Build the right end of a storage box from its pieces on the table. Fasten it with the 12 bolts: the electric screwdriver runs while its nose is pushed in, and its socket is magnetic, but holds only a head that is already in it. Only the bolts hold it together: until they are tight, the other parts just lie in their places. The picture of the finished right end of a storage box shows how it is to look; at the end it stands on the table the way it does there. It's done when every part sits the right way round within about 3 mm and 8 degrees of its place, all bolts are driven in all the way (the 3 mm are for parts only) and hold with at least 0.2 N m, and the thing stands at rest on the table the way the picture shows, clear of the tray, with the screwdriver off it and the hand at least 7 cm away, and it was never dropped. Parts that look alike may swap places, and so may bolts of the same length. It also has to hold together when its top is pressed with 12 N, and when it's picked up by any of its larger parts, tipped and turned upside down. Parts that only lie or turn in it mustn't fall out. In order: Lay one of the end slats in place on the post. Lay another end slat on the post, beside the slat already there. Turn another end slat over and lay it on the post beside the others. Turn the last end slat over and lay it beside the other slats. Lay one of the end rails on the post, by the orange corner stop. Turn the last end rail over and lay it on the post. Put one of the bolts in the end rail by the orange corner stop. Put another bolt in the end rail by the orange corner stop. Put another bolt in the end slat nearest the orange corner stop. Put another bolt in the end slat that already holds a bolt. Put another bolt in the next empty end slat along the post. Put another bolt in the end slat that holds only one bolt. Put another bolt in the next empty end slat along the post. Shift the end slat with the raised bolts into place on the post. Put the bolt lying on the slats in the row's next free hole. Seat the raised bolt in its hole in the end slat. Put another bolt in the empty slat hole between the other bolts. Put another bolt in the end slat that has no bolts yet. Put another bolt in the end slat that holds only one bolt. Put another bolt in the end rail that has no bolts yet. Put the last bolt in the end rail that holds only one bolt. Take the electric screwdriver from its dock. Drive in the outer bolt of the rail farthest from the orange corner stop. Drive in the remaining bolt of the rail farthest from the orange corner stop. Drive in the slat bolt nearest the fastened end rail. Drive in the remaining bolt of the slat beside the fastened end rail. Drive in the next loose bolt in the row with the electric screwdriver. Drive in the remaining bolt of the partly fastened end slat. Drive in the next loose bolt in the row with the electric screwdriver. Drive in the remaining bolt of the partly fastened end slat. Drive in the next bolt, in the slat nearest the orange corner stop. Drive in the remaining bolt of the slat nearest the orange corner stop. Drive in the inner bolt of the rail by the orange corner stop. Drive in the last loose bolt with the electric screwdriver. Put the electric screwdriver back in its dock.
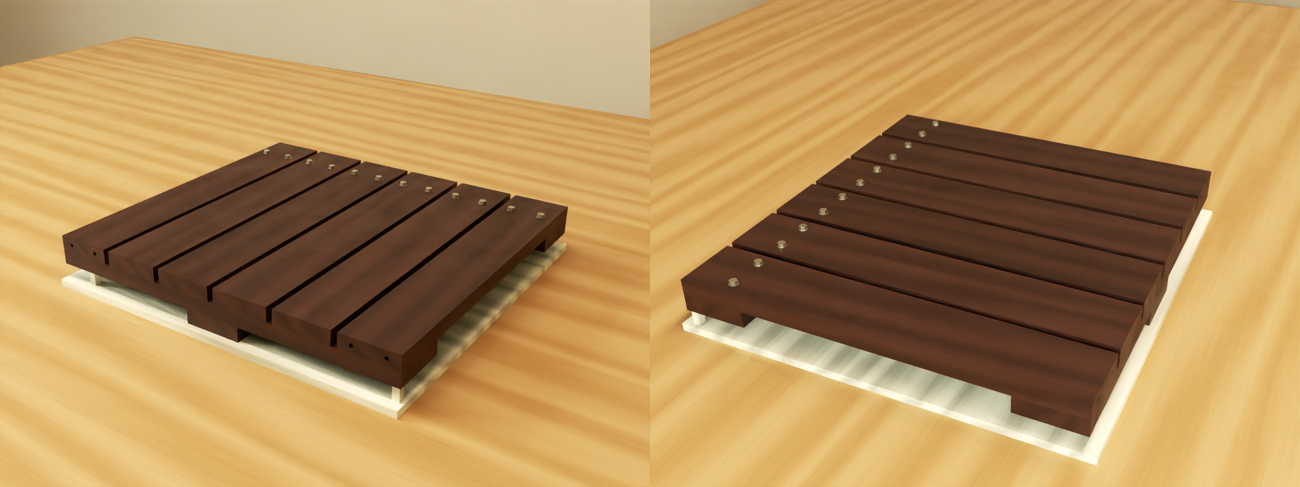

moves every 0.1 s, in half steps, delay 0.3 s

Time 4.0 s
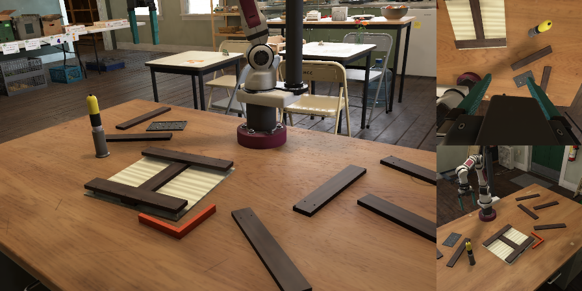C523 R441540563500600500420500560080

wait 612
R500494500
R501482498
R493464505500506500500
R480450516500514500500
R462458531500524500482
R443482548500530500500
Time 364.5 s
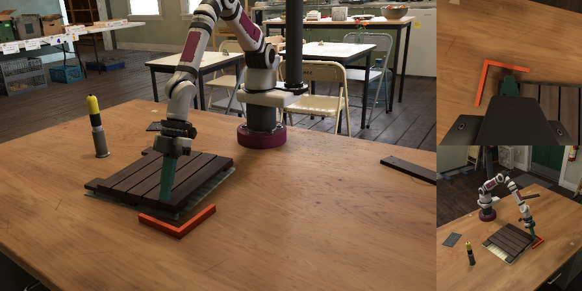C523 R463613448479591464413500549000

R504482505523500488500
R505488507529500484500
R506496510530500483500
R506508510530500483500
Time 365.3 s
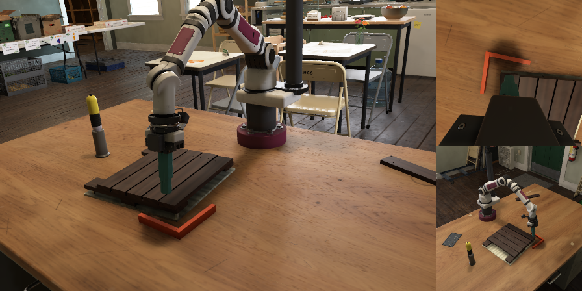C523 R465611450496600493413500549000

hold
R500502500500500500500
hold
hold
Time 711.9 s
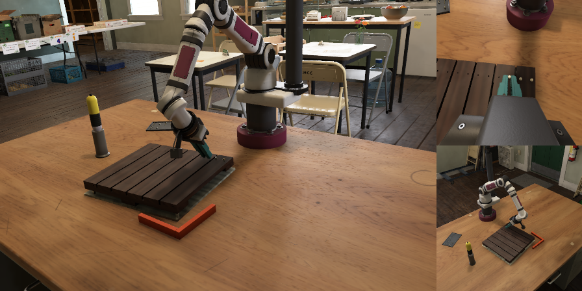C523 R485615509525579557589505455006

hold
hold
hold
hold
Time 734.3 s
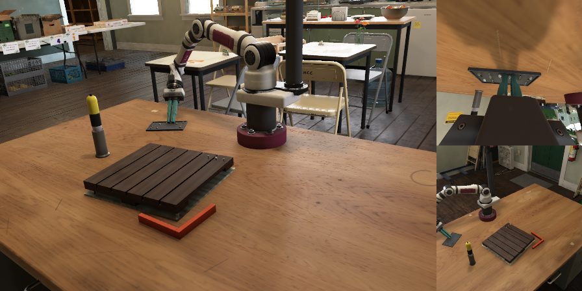C523 R443625620492570429599499488006

R502460467519504499500
R505458441527506497500
R506462419531506494500
R507466405533508493500
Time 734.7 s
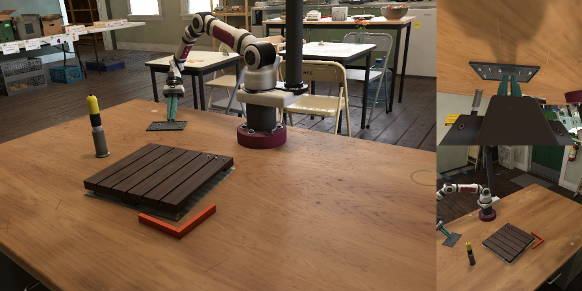C523 R443620617490575435599500486006

R509468402535508494500
R512468401533508493500
R513470399533508493500
R515474403531508494500
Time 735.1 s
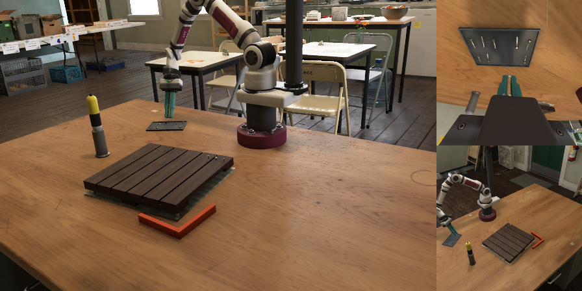C523 R445613600490589455598501480006

R518480411528508495500
R519484421524508495500
R518486427522506494500
R516488434520506493500
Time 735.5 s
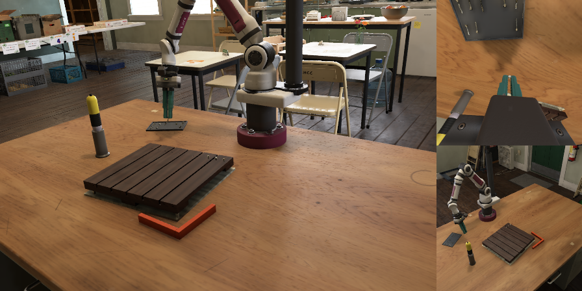C523 R448608580491597478597503475006

R517492436519506495500
R519494437519506495500
R523496435522506494500
R528498429523506492500
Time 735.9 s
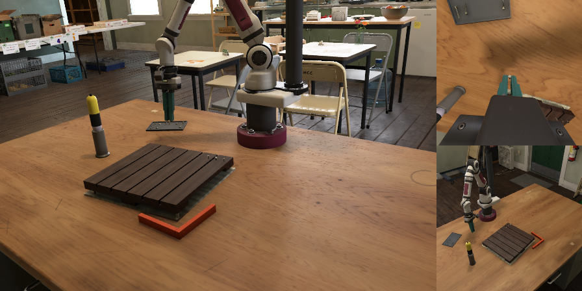C523 R452606566495600494596503471006

R534500418525508491500
R540502412528510491500
R544504410531510490500
R545504406532510488500
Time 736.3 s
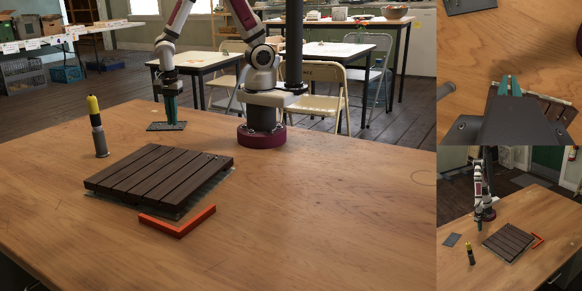C523 R457605552499599512594505467006

R549504404530510487500
R555504402531512485500
R558508404531512485500
R556512412531512485500
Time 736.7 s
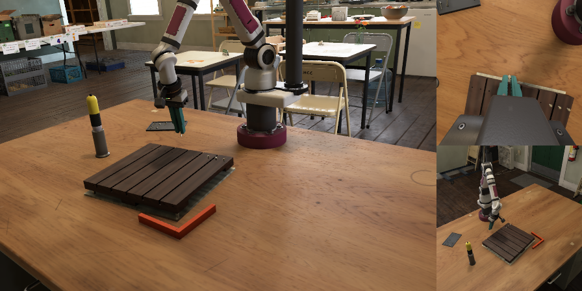C523 R466606533508593535592506462006

R552516424527512488500
R538522444522510489500
R520530472513506493500
R507528492
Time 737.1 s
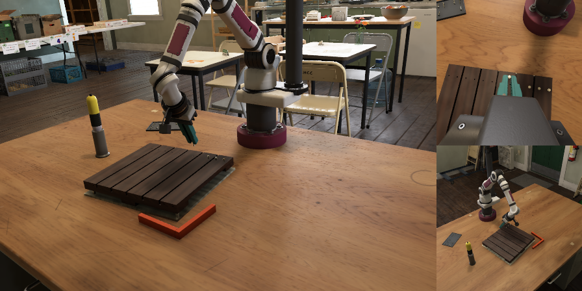C523 R478608515519582554590508456006

hold
R500504500
hold
hold
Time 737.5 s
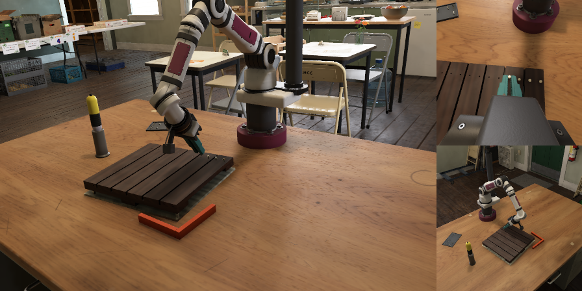C523 R480612512523578558589508454006

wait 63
R499502502
R498504503
R499504502
R500504500
R500504500
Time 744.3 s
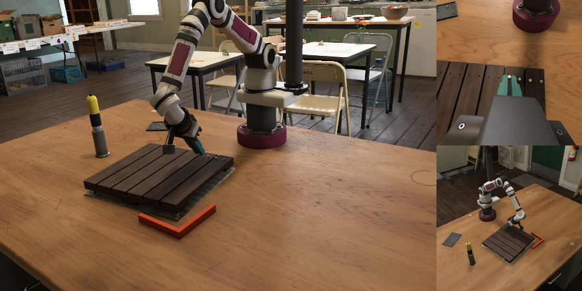C523 R480613512523578558589507454006

R499504502
R496504503
R498504503
hold
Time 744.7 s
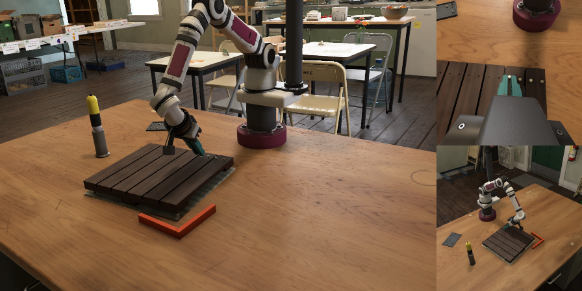C523 R480613512523578558589507454006

R501504503
R502504501
R501506498
hold
R498506499
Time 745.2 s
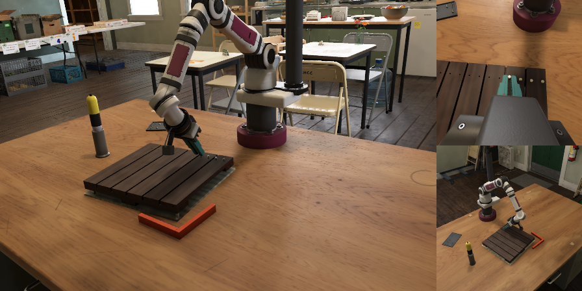C523 R480613513523578558589507454006

hold
R499506502
hold
hold
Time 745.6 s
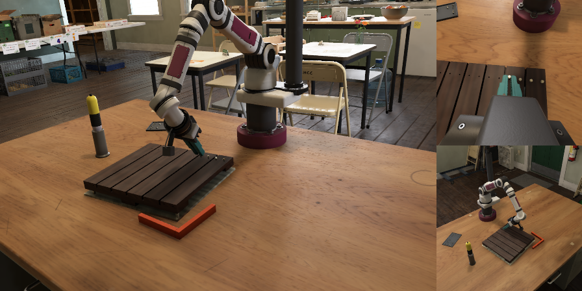C523 R480613512524578558589508454006

hold
R500506500
hold
hold
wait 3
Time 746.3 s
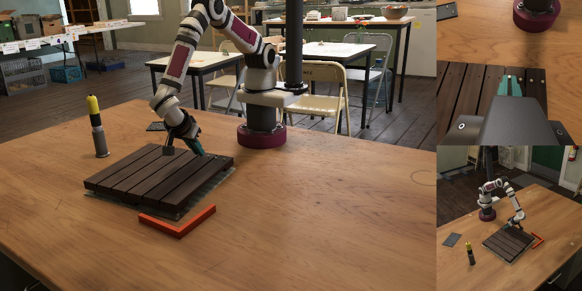C523 R480613512523578558589508454006

hold
hold
hold
hold
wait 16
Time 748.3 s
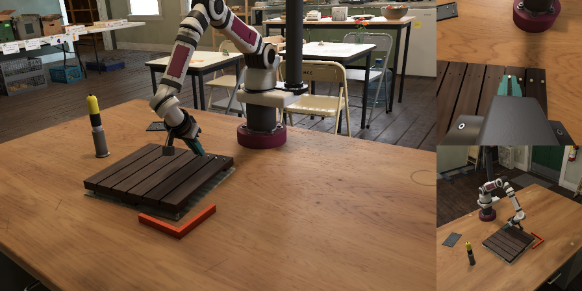C523 R480613512523578558589508454006

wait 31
R498504499
R499502497
hold
hold
hold
R497500501
R499500502
R501500503
